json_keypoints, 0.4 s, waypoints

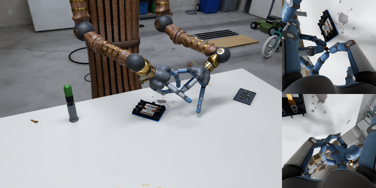R 520 159 134, 0 78 -63, -5 63 77, 9, tips 0 -14 179, 146 0 157, 0 15 179, -146 0 157. L 540 177 110, 0 -77 -64, -76 41 -50, 7, tips 0 14 163, 121 0 175, 0 -13 162, -132 0 169. Base. Camera 1364 -362 745, -77 30 -56, 36 93 1
{"right": {"points": [519.7, 65.8, 210.0, 520.4, 149.6, 122.9, 518.9, 168.0, 145.4], "thumb": [0.0, -13.9, 178.8], "index": [145.9, -0.4, 157.5], "middle": [-0.1, 14.7, 179.3], "ring": [-146.2, 0.2, 157.2]}, "left": {"points": [539.9, 269.4, 186.0, 529.5, 182.4, 102.9, 549.8, 171.3, 116.3], "thumb": [0.0, 13.7, 162.8], "index": [120.7, 0.1, 174.6], "middle": [0.0, -12.6, 161.5], "ring": [-132.3, -0.4, 168.9]}, "base": [0.0, 0.0, 0.000]}

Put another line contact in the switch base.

{"right": {"points": [519.7, 65.8, 210.0, 520.2, 152.5, 126.5, 519.1, 165.1, 141.9], "thumb": [0.0, -7.7, 178.8], "index": [145.8, -0.4, 158.1], "middle": [-0.2, 7.1, 178.9], "ring": [-146.1, 0.2, 157.3]}, "left": {"points": [539.8, 269.4, 186.0, 532.0, 181.0, 104.7, 547.2, 172.7, 114.6], "thumb": [0.0, 11.4, 160.0], "index": [120.5, 0.1, 174.2], "middle": [-0.4, -8.8, 159.2], "ring": [-132.6, 0.3, 168.7]}}
